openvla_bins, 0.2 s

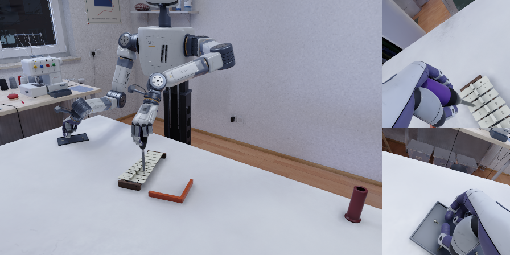R -660 55 1437, -26 95 18, -61 -31 73, 0, tips 17 36 106, 19 58 108, 6 44 74, -10 41 66, -22 39 60. L -186 48 1035, 0 92 39, 36 -36 86, 27, tips 15 -23 124, 23 -65 125, 7 -65 125, -10 -44 56, -22 -42 51. Base. Camera 617, 1 -93 -38

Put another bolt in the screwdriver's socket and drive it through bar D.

128 128 128 128 128 128 0 128 128 128 128 128 128 128 128 128 128 128 128 128 128 128 128 132 129 128 128 128 33 128 128 128 128 128 128 128 128 128 128 128 128 128 128 128 128 128 128
